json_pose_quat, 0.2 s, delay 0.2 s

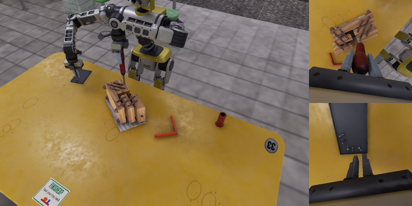R 391 -335 69, 0 1 -100, -40 92 1, 11. L 408 74 349, 1 -1 -100, -94 -34 0, 34. Base. Camera 1148 668 1008, -60 -32 -73, -47 88 0
{"right": {"position": [0.391, -0.335, 0.069], "rotation": [0.000, -0.202, 0.979, 0.003], "gripper": 0.011}, "left": {"position": [0.408, 0.074, 0.349], "rotation": [0.003, 0.819, -0.574, 0.007], "gripper": 0.034}, "base": [0.000, 0.000, 0.000]}

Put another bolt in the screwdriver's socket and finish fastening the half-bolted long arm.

{"right": {"position": [0.390, -0.336, 0.065], "rotation": [0.001, -0.202, 0.979, -0.001]}, "left": {"position": [0.408, 0.074, 0.350], "rotation": [0.003, 0.819, -0.574, 0.006], "gripper": 0.000}}
